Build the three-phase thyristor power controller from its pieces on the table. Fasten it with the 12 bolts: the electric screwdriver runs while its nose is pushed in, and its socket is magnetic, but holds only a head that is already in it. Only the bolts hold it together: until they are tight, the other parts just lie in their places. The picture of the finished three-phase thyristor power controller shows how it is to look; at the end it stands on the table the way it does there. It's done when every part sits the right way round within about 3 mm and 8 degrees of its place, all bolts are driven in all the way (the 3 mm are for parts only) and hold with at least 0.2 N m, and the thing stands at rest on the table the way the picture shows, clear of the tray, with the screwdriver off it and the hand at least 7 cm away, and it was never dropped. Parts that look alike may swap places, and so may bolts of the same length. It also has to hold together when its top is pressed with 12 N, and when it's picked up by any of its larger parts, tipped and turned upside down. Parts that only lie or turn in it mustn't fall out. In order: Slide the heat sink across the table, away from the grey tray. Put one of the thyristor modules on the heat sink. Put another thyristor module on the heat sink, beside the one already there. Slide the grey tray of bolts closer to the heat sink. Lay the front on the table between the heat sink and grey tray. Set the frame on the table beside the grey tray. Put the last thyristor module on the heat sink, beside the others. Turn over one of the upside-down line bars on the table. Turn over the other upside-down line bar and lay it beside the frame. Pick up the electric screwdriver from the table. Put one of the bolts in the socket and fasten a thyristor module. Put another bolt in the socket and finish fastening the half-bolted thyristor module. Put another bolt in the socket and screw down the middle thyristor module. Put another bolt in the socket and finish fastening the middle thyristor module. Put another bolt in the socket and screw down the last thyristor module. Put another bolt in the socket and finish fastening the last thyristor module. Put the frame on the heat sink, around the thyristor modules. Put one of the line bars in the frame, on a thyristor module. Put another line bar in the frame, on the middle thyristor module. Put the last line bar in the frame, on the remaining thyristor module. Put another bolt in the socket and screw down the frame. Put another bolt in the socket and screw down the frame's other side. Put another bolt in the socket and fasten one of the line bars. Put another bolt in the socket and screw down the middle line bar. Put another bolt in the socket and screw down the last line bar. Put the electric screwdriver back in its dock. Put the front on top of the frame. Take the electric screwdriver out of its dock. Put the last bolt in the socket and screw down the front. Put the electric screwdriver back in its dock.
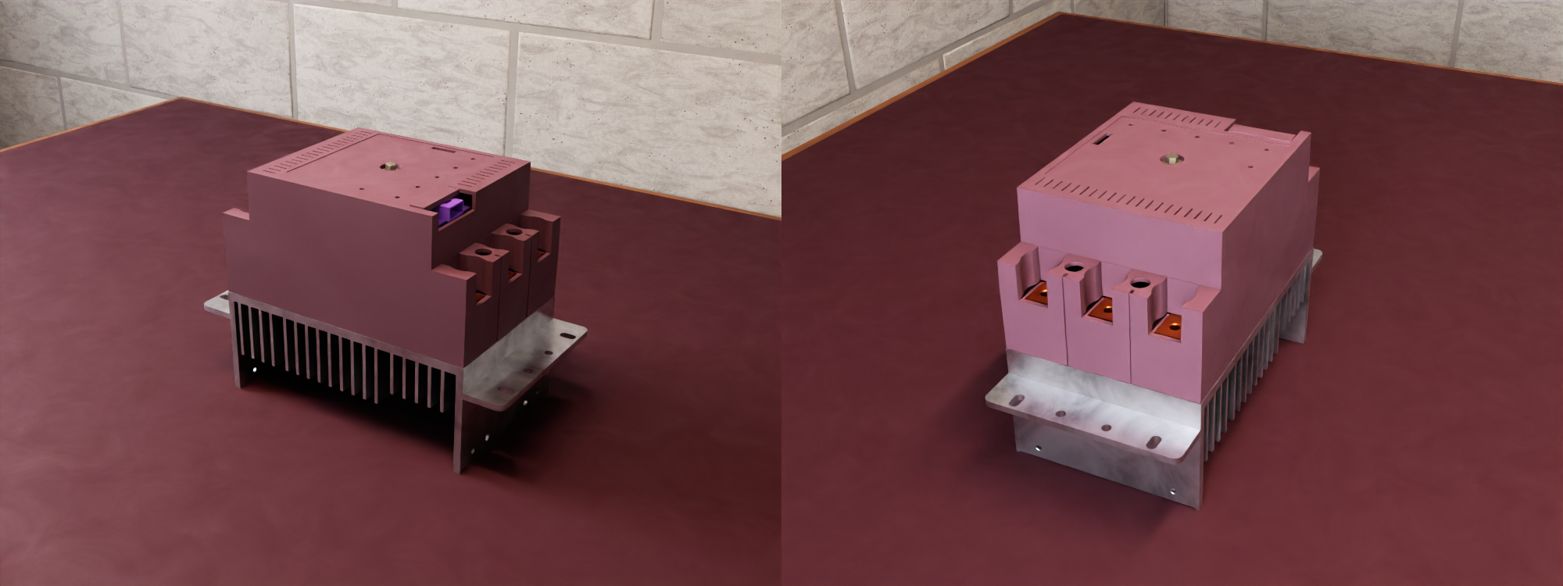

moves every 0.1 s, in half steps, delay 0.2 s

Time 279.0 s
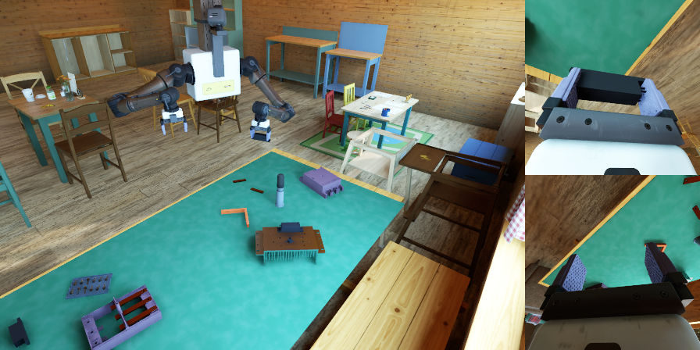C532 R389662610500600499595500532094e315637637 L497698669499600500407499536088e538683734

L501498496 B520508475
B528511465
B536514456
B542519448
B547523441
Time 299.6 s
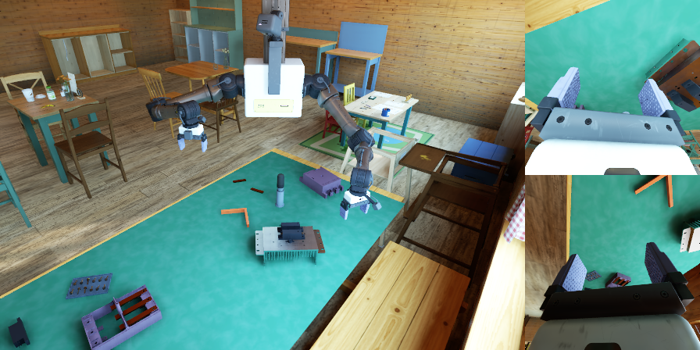C532 R425662559500600500599500485094e369638621 L602712510500600500409500458094e618664587

B513511584
B513510582
B513509581
B512507577
B512506573
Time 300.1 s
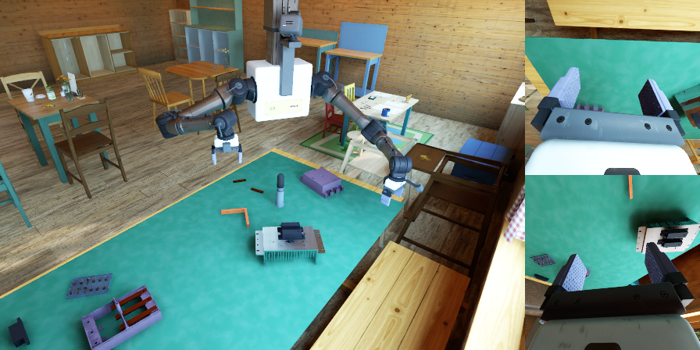C532 R463662533500600499599500513094e395638574 L647712535500600500424500435094e643664617

B511505567
B510504560
B509503553
B508503545
B506502536
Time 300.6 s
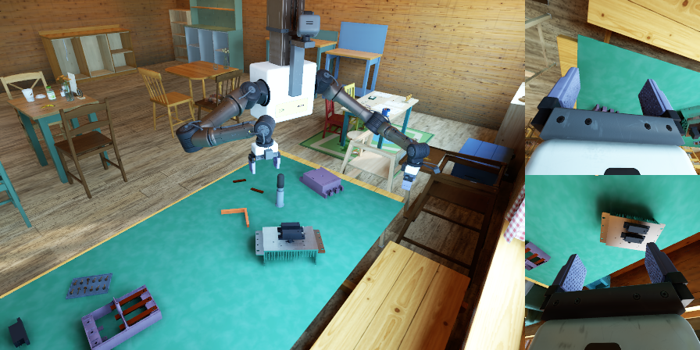C532 R502662518500600499593500538094e426638541 L679712567500600500443500418094e654664645

B505501527
B503500517
B501500507
hold
hold
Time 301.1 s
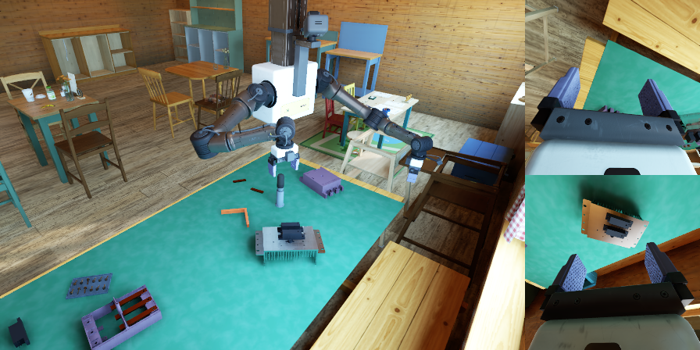C532 R521662514500600499587500549094e443638527 L691712584500600500454500411094e657664659

hold
hold
hold
hold
hold
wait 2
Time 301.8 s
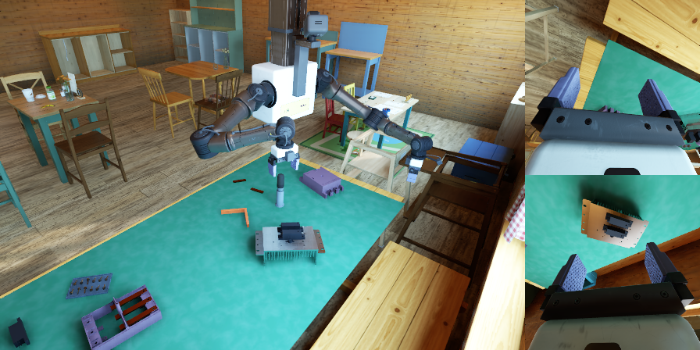C532 R521662514500600499587500549094e443638527 L691712584500600500454500411094e657664659

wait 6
R497500500500500500460
R479500493499496504460
R456498487498490509460
R429498480500486513500
R408496473499482517500
R396494471497480519460
R397494474497478519460
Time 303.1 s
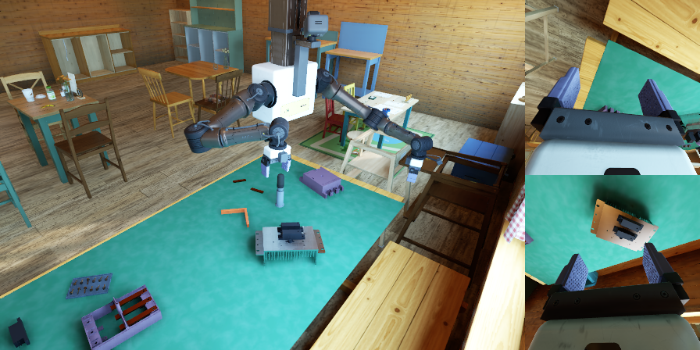C532 R510662511493600499583506556084e436633530 L691712584500600500454500411094e657664659

R395496473500478518460
R396496471502480520460
R396496471502480520460
R398496473502480520500
R396494471502480520500
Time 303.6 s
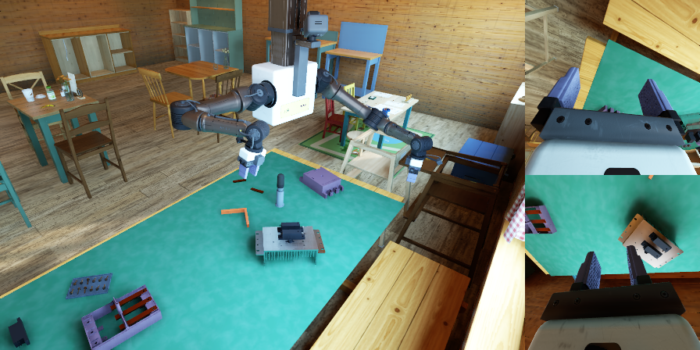C532 R485661504479598496570518569043e421614541 L691712585500600500454500411094e657664659

R396494468502480520500
R396494468502480520500
R396494468503482521500
R395492470505482519500e490466528
R396492471506482521500
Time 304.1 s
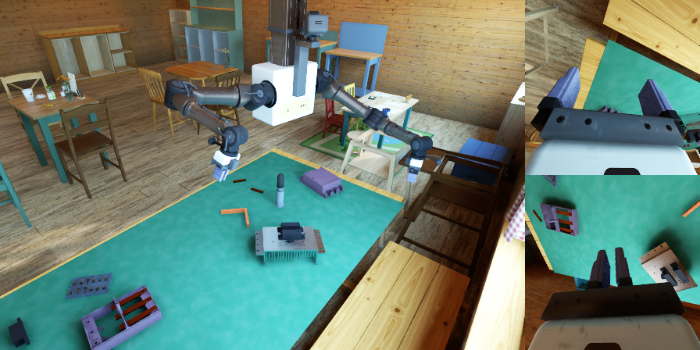C532 R455660496461592492550528582012e415597552 L691712584500600500454500411094e657664659

R398494473506482521500
R397494474506482521500
R397492474506482521500
R399492471508482522500
R401494470508482522500
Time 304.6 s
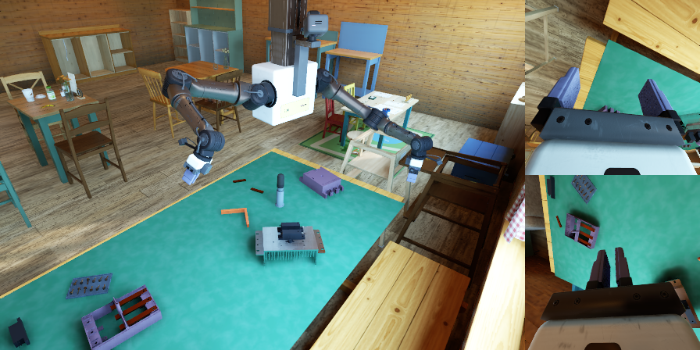C532 R427658488447584490530530590012e413589558 L691712584500600500454500411094e657664659

R402496471509484520500
R401496472509484520500
R398496473509484520500
R398496473511484522500
R402496471511486522500
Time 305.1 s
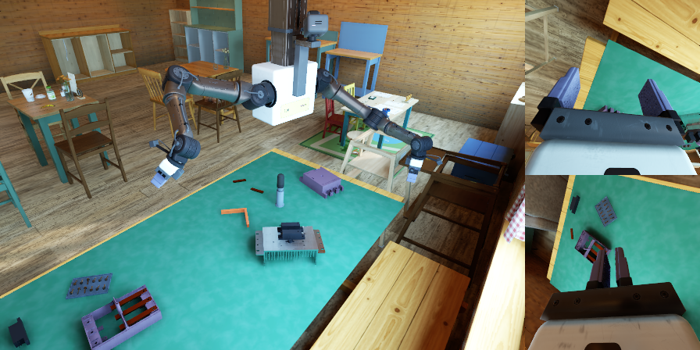C532 R401657481433574487510526596012e414586558 L691712584500600500454500411094e657664659

R401496470511486522500
R401494470511486522500
R401492470511486522500
R399492468512488523500
R399496468513488521500
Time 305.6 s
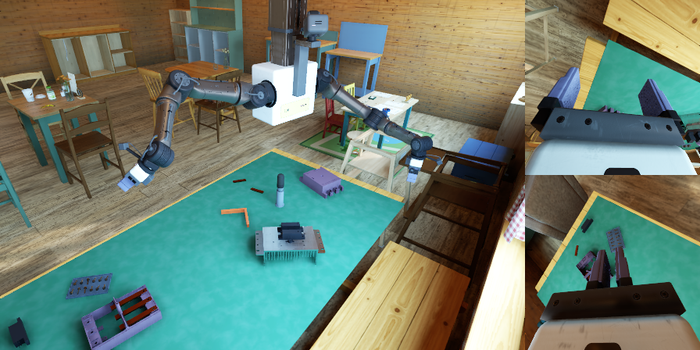C532 R374655474422561485494516599012e415589554 L691712584500600500454500411094e657664659

R402498468513488521500
R416500472510490519500
R438500480508494515500
R468502489504496508500
hold
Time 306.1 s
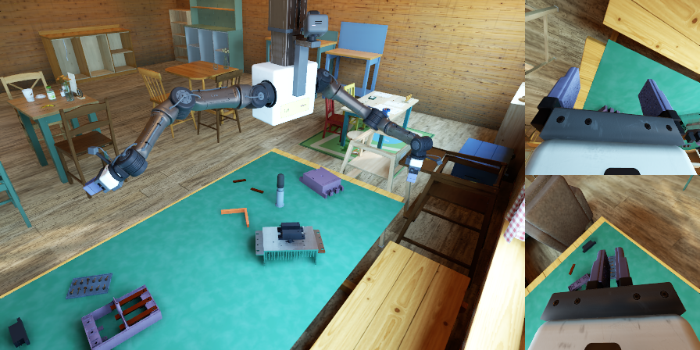C532 R349653466414548484482502598012e418604546 L691712584500600500454500411094e657664659

hold
hold
hold
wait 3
L499496504
L492480519500502500500
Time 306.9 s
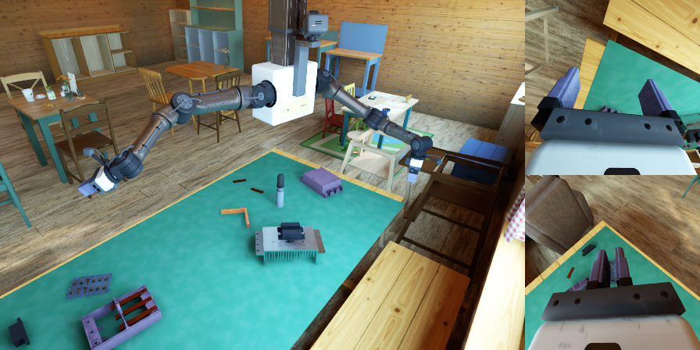C532 R346653465413546483481501598012e418608545 L691712584500600500454500411094e657664659

L483462536500504500500
L475444549500506500500
L470432555500506500500
L467424556500506500500
L467420558500508500500e522472565
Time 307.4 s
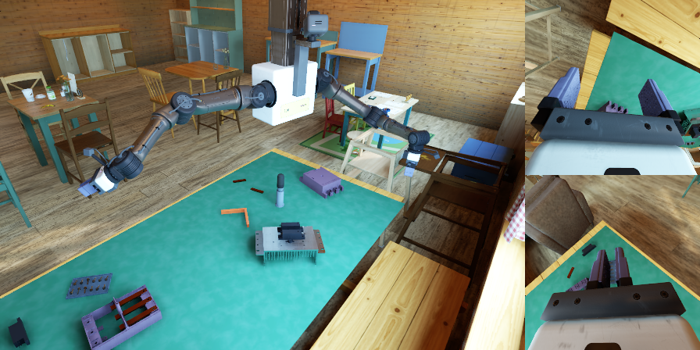C532 R346653465413546483481501598012e418608545 L688704591500600500451500413094e659664667

L466424560502508501500e525456567
L466424560502508501500e529438568
L465426562500508503500e526432569
R500500500 L465424562500506503500e520430566
L466422560502506501500
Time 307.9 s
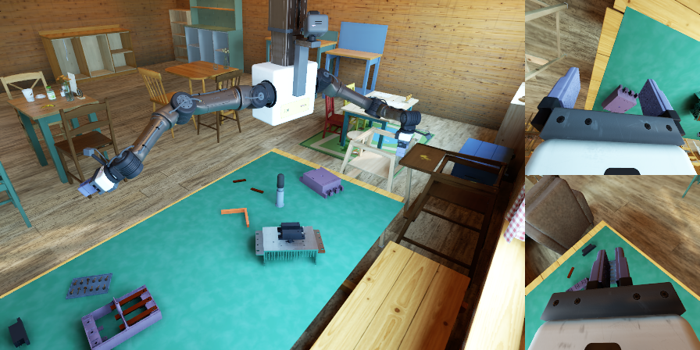C532 R346653465413546483481501598012e418608545 L679685606501600500446500416094e665654685

L468420557500508500500e509438555
L468422554500508503500e508440553
L470422555500506503500
L470424555502508501500
L468428554500508500500e496450546
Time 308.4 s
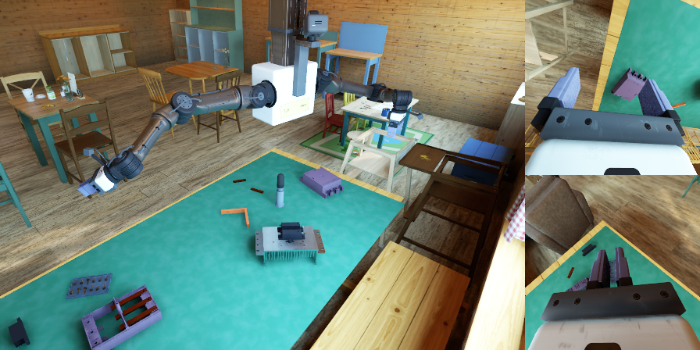C532 R346653465413546483481501598012e418608545 L671666620501600499441500420094e668638701

L473440545
L480456533502504501500e494464529
Re500502500 L490478515
Le501492506
hold
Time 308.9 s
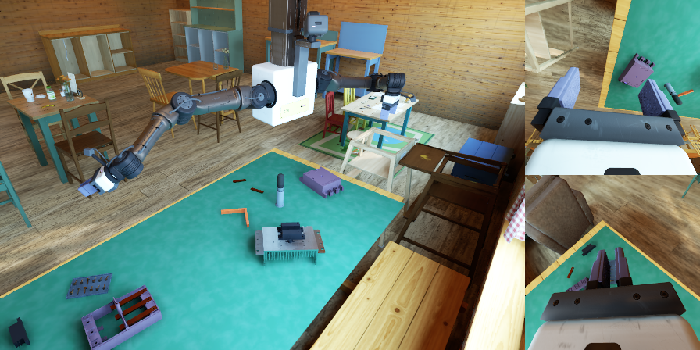C532 R346653465413546483481501598012e418608545 L663649633501600499436500423094e667627711

L502496501
hold
hold
hold
hold
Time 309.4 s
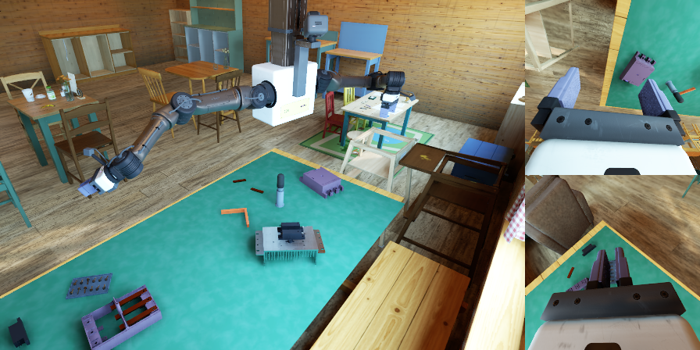C532 R346653465413546483481501598012e418608545 L662647634500600500435500424094e667626712

R500504500 L500504500
R500510500 L500510500e499510502
R500518500e500520500 L500518500e500520500
R500526500 L500524500e500528500
R500532500e499536502 L500532500e500536500
R500536500e499540502 L500538500e500538500
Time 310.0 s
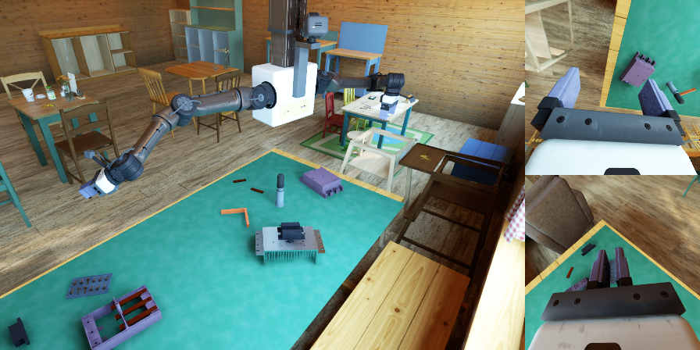C532 R346656465413546483481501598012e418610545 L662650634500600500435500424094e667628712

R500548500e500550500 L500548500e500548500
R499550502e500552500 L500550500e500552500
R500556500e500558500 L500556500e500558500
R500562500e500564500 L498562499e500564500
R500566500e501568498 L500566500e502568501
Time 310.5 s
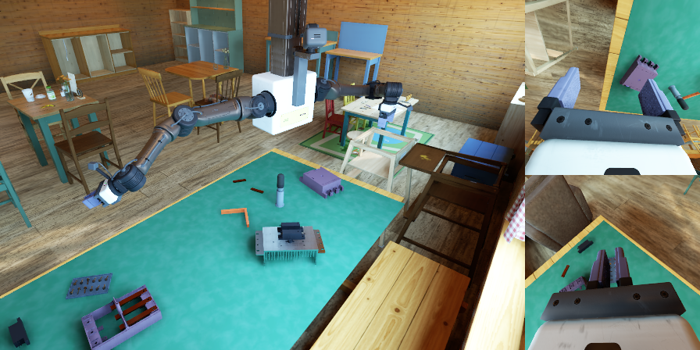C532 R346668465413546483481501598012e418621545 L663662634500600500436500424094e667639712

R500572500e503572500 L500572500e502572501
R500576500e503576500 L500574500e503576503
R502576501e503578500 L500576500e504578501
R503578500e503582500 L500580500e507580501
R500580500e503584500 L500580500e510582500
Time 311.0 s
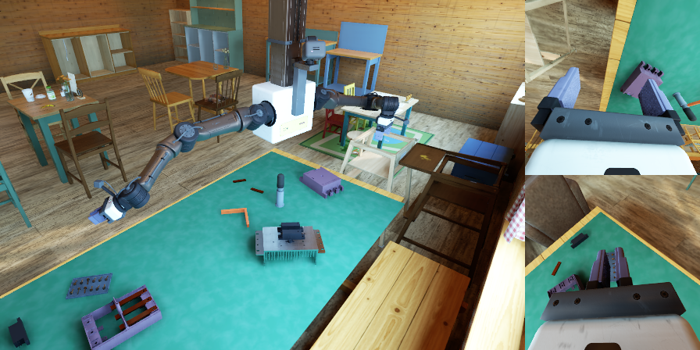C532 R346687465413546483481501598012e418639545 L663680634500600500436500424094e666657712

R500586500e503588500 L500580500e513582500
R503592497e504596498 L500580500e514584502
R507598495e505600497 L499578502e520582501
R508602494e505606497 L499576502e523582501
R506600492e505608497 L502574501e526580500
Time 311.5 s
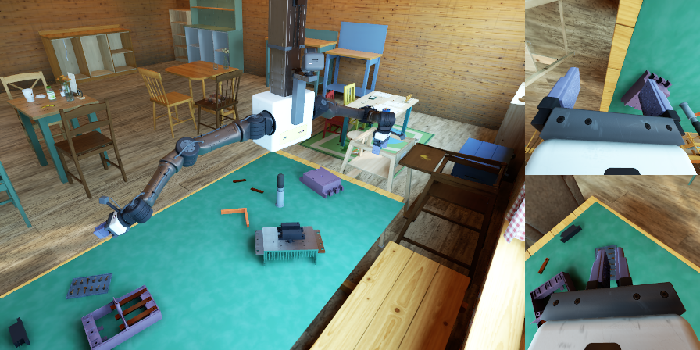C532 R345704466413546484482501598012e418657545 L663702634500600500435500424094e665678712

R504590493e504608498 L502572501e530578501
R499576494e500610500 L500568500e533574501
R497564495e496616505 L499562502e537570499
R495560493e494620508 L499556502e538568501
R496554492e492620509 L499552502e541562500
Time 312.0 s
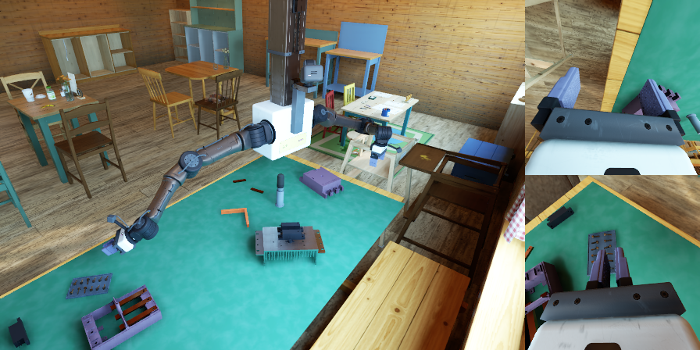C532 R347726466413546480479502598012e419672544 L663720634500600501435501424094e662696712

R496548492e490618512 L500544500e543556499
R496542492e489612514 L502538501e541550500
R496534492e490604512 L502532501e541542500
R496528492e492590509 L500524503e540534502
R497520495e496574505 L499516502e538526501
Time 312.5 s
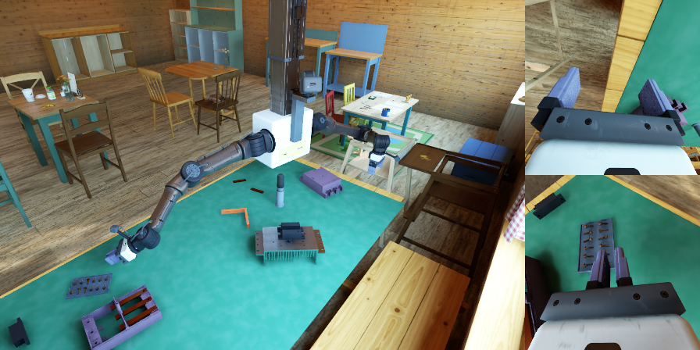C532 R347738466413546481479502598012e419685544 L663732634500600501435501424094e662709712

R497512495e499554502 L500508500e534516500
R498504496 Le530508501
Re501510498 Le524504502
Re505488494 Le519504503
Re510474488 Le516502503
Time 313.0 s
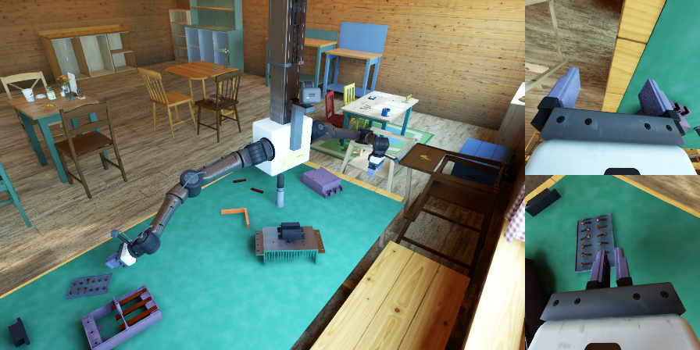C532 R346742465413546483481501598012e418698546 L663735634501600500436501424094e665714712

Re509476489 Le516504503
hold
R503502500 L499500502
Re497506503 Le500510500
Re492524509 Le504520495
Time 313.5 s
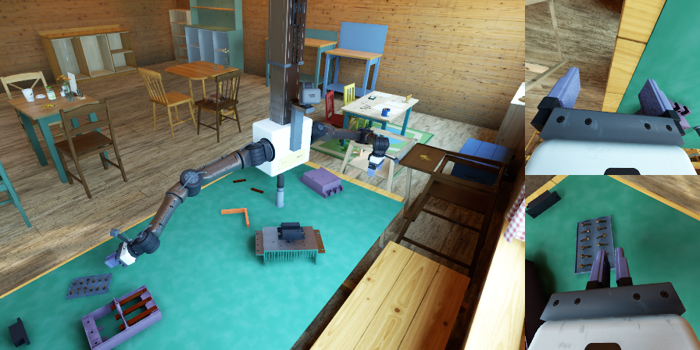C532 R346741465413546483481501598012e417697546 L662735634500600500435500424094e665714712

Re490532512 Le505528491
Re490534512 Le506528489
Re491534511 Le506528489
Re494532508 L501500498e506528489
Re495526506 Le505522491
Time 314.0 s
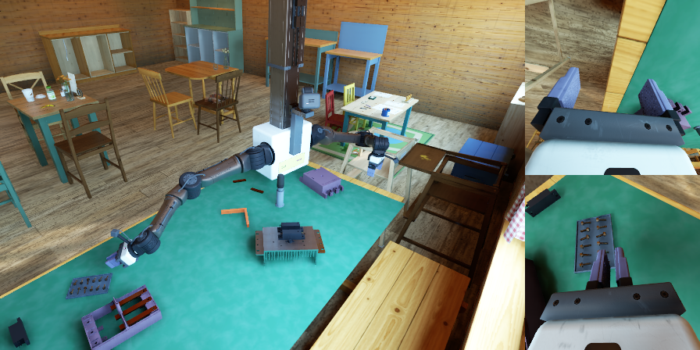C532 R346741465413546483481501598012e416702548 L662735634500600500435500424094e666718710

R500502500 L500502500
hold
hold
hold
hold
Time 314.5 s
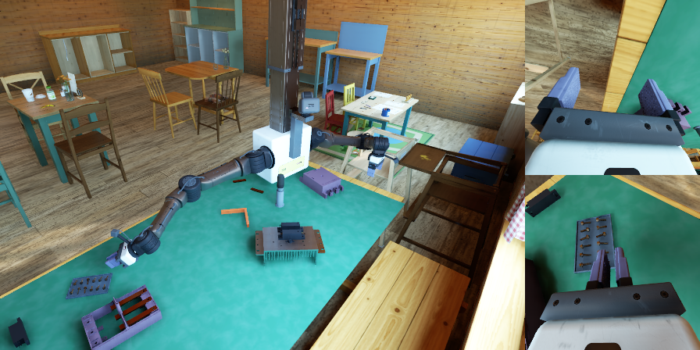C532 R346741466413546483481501598012e414707549 L662735634500600500435500424094e667723708

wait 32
R498504499
R494516498
R491530495
R488540493503500500500
R487538494
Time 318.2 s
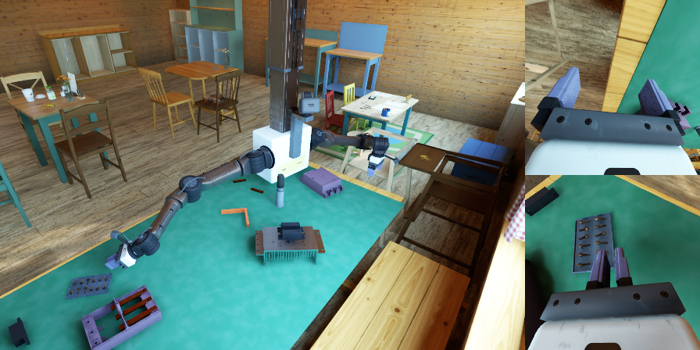C532 R346743465413546483481501598012e415707548 L662735634500600500435500424094e667723708

R488526495
R491518498
R492514501
R494512501 L500500500
R497510500500500500500
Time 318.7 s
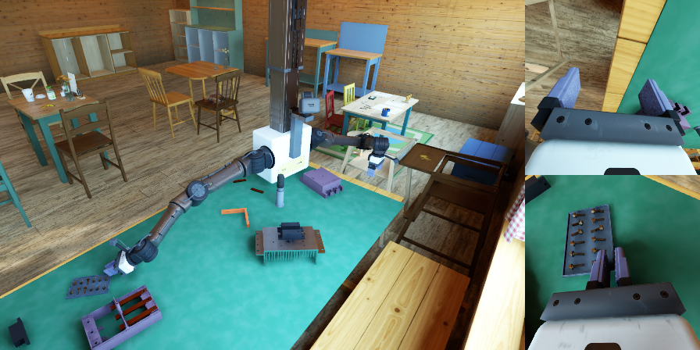C532 R342751464413546484481500598012e423708540 L662735634500600500435500424094e667723708

R500508503
R502508504500500500488
hold
hold
hold
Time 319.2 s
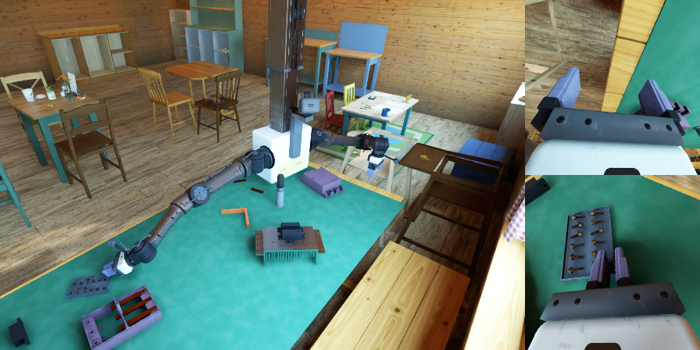C532 R341752464412545483482500598012e425709538 L662736634500600500435500424094e667723708

hold
hold
hold
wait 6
R511508509501502498500
R518506515
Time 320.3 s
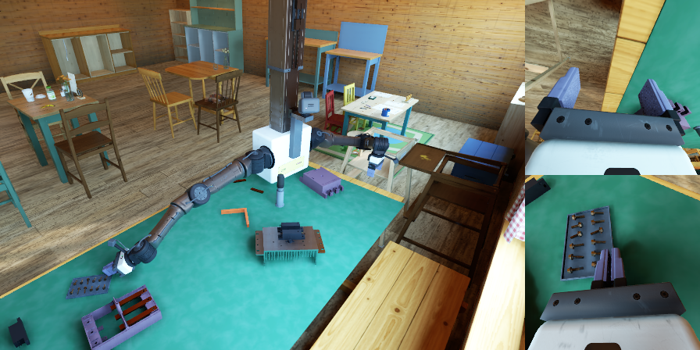C532 R341752464412545484482500598003e425709538 L662736634500600500435500424094e667723708

R525506520503502497500
R526504522501504496500
R529502521501504498500
R534502525501504498500e469494537
R537502528501504498500 Le500500503
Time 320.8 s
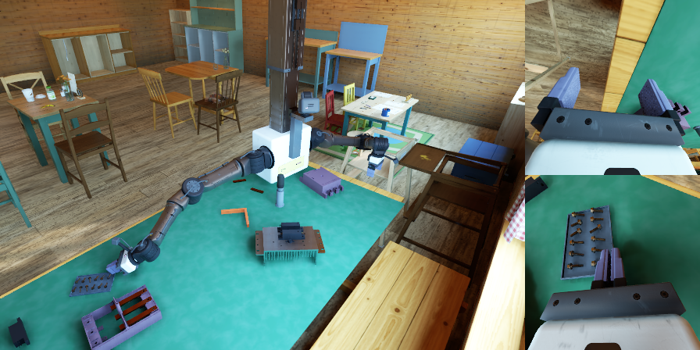C532 R345752466412545485484500599003e418708544 L662736634500600500435500424094e667723708

R541504529501506498500e472496537
R538504532501506498500 L502502504500500500500
R546504538503506497500
R551506542501508498500
R554506545503508500500
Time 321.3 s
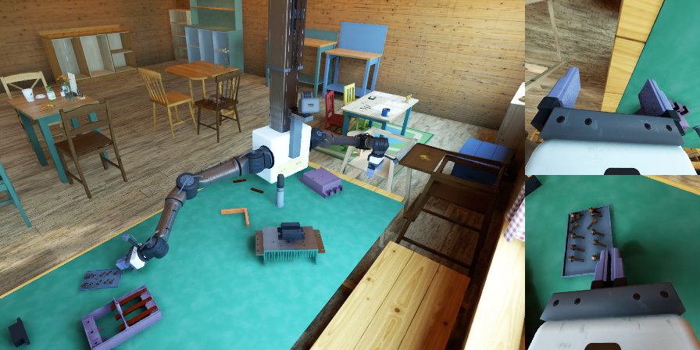C532 R351751472412545488487500599003e411707554 L662736634500600500436500424094e667722709

R553506546503508500500
R555508546503508497500
R559508549503508497500 L506498505
R560508550503508497500
R551502542500508500500e488504524
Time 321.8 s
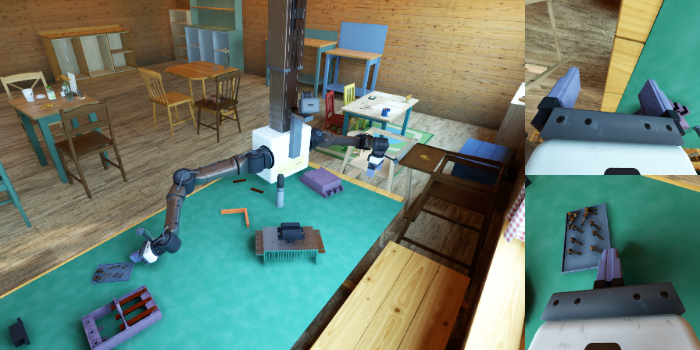C532 R362751481411545493493500600000e406706562 L662736633500600500436500424094e667722709

R488496490500500500500
R468496473500496500500
hold
hold
hold
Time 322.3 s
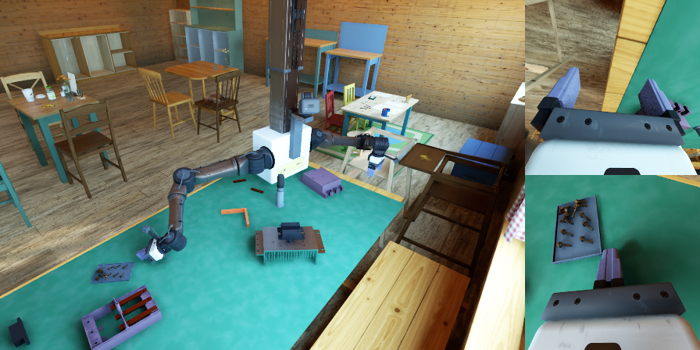C532 R368752485411546496495499600000e405707565 L662735634500600500436500424094e667723708

hold
R498498499500500500514
R498498499500500500513
R500500500
hold
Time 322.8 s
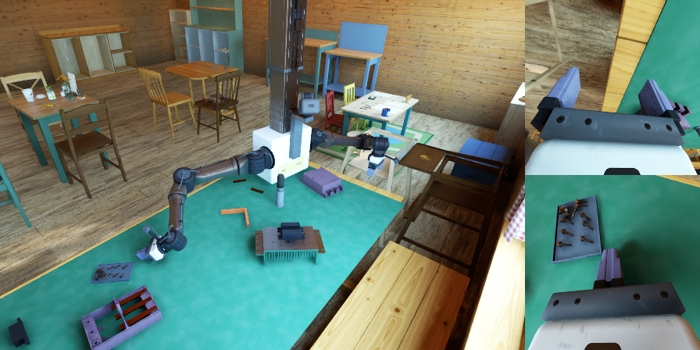C532 R368752485411546496495499600000e405706565 L662735634500600500436500424094e667723708

hold
hold
R507488501
R520466501
R532444503
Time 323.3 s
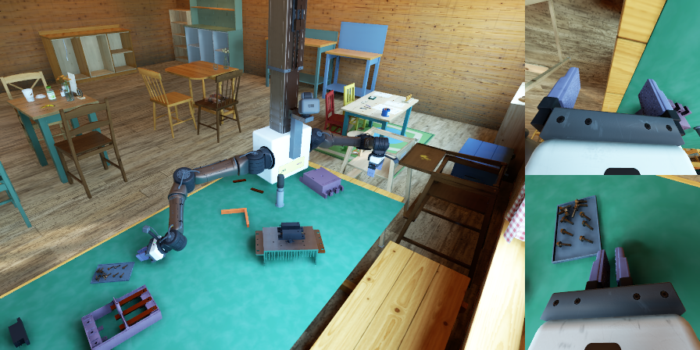C532 R368752485411546496495499600013e405706565 L662735634500600500436500424094e667723708

R538428501
R531438500
R516468500
hold
hold
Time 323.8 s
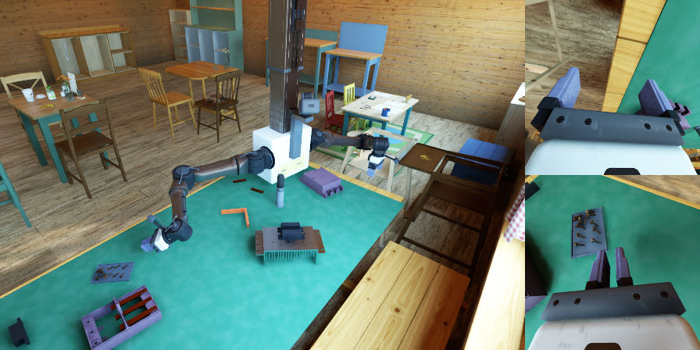C532 R376738485411546496495500600013e404704567 L662735634500600500436500424094e667723708

hold
hold
hold
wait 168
B495499492
B486498477
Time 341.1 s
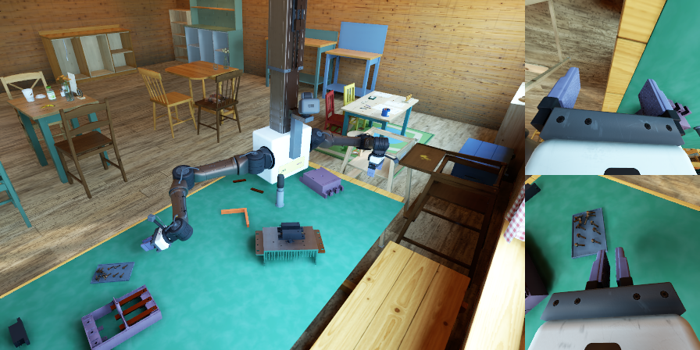C532 R376737486411546496495499600013e404704567 L662735634500600500436500424094e667723708

B478497463
B477496462
B485496475
hold
hold
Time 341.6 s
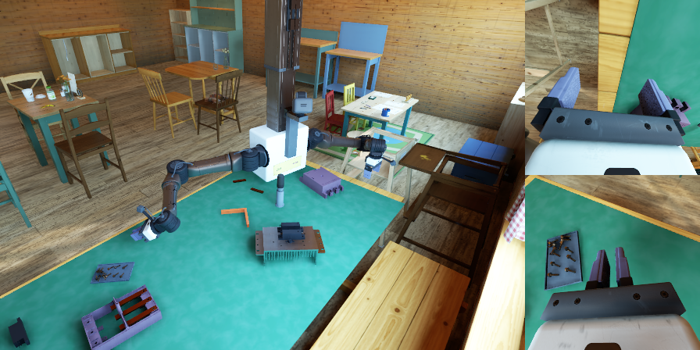C532 R360737501411546502503499600013e391704583 L657735628500600500430500429094e666723701

hold
hold
hold
hold
hold
